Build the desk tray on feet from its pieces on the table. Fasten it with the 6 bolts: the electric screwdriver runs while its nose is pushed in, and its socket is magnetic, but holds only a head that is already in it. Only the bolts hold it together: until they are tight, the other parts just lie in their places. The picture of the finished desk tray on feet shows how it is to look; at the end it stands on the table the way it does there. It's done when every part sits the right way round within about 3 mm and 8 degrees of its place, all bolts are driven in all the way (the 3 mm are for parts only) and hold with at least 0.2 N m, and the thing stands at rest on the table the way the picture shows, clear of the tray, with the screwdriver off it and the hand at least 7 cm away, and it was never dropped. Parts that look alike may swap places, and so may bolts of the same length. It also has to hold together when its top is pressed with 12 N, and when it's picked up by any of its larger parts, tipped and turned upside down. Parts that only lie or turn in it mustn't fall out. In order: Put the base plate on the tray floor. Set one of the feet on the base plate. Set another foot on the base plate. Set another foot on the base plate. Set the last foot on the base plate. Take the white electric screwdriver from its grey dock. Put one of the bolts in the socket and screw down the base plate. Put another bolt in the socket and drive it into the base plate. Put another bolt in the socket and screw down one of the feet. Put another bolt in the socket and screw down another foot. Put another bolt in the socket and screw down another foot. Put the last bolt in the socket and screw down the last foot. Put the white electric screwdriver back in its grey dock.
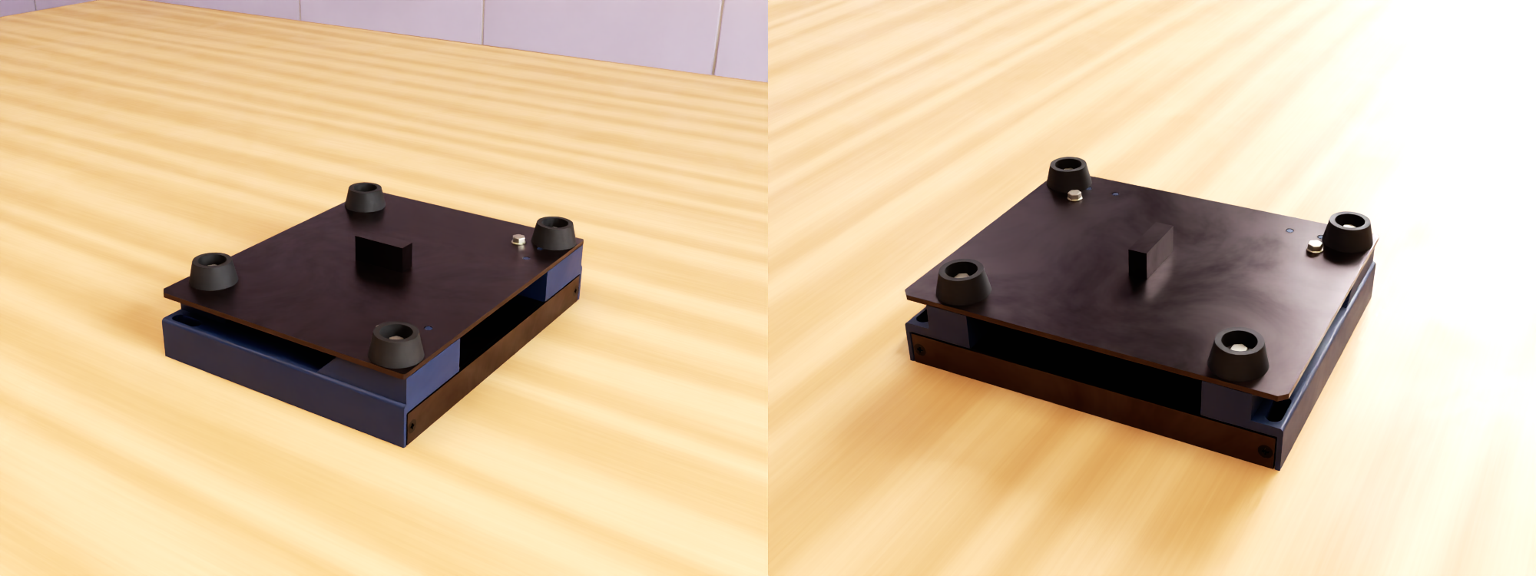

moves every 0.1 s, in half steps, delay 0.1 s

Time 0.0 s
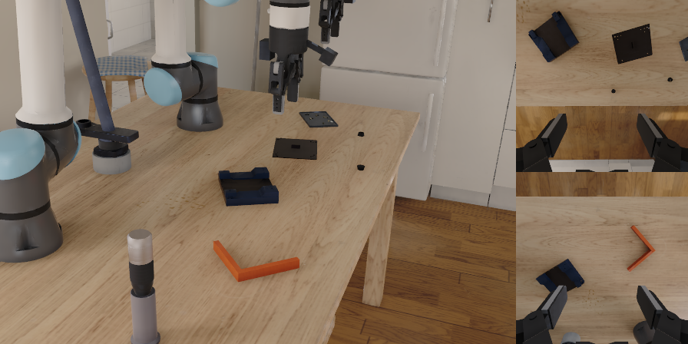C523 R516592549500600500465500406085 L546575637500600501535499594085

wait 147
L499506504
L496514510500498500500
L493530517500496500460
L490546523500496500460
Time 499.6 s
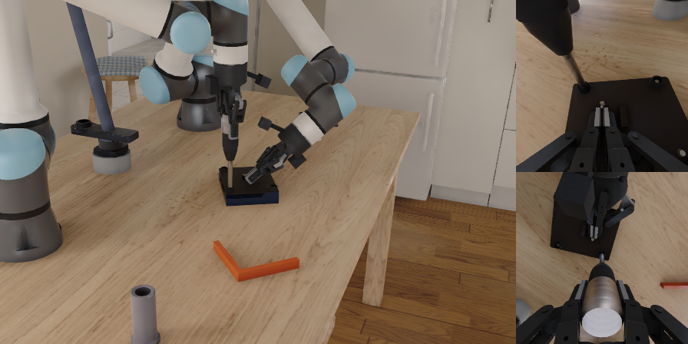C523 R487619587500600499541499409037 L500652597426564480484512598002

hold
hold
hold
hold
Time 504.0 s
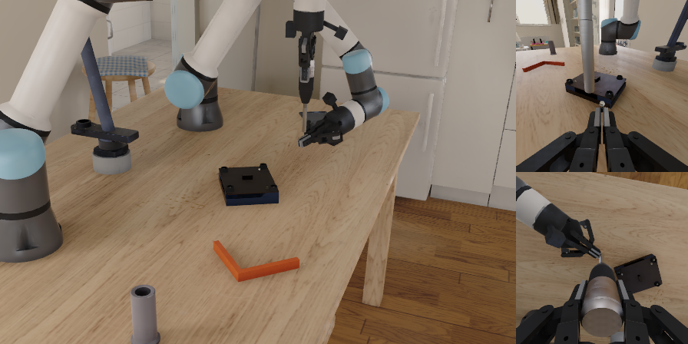C523 R532597633501600500479500402037 L533643637424523439437499578002

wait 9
R499502502
R491510508
R485518514
R488518511
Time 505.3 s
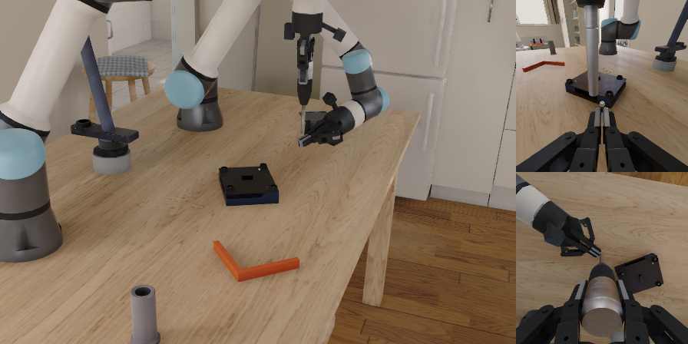C523 R531599634501600500479500402037 L533643637424523439437499578002

R495514506
hold
hold
hold
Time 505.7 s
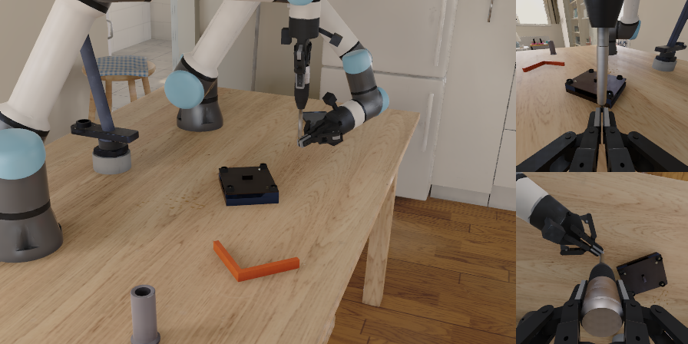C523 R530601635501600500479500402037 L533643637424523439437499578002

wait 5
R499500502
hold
R500502500
hold
R500502500
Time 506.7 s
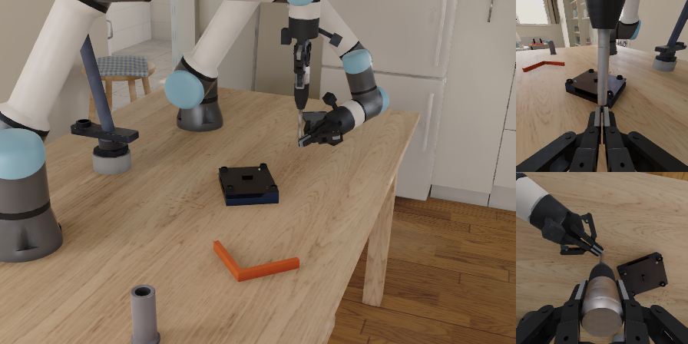C523 R530602635501600500479500402037 L533643637424523439437499578002

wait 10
R500500500
R500498500500502500500
R500498500500526500500
R500500500500562500500
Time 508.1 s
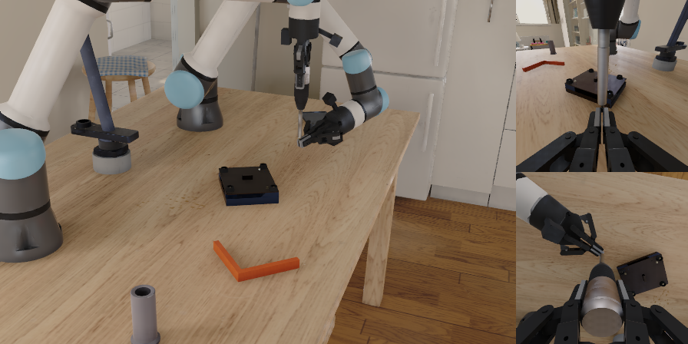C523 R530602635501600500476500403037 L533643637424523439437499578002

R500500500500582500500
R500498503500584500500
R502498501500556500500
R500500500
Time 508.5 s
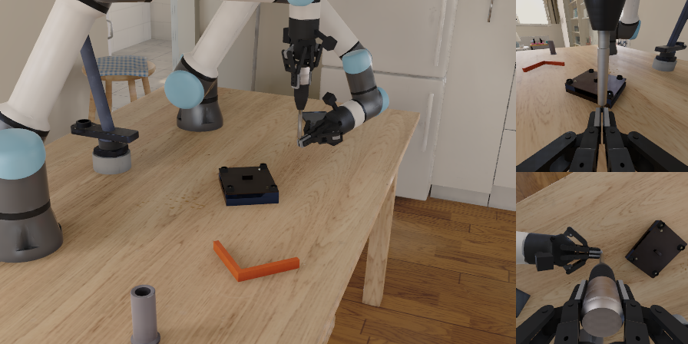C523 R530602636501600499427500431037 L533643637424523439437499578002

R500500500500498500500
R500498500500492500500
R500496500500492500500
hold
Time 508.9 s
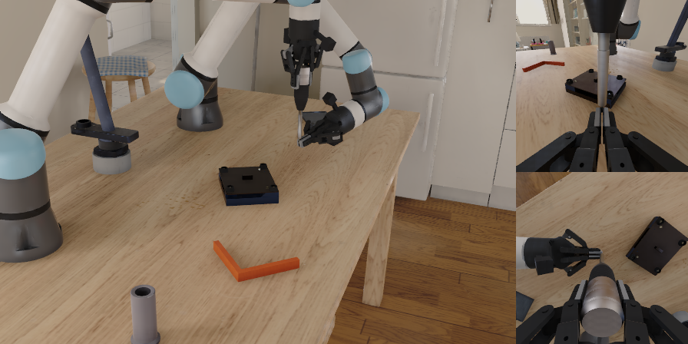C523 R530602635501600500427500432037 L533643637424523439437499578002

hold
R500496500
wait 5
L500502500500500500514
L500502500500500500508
hold
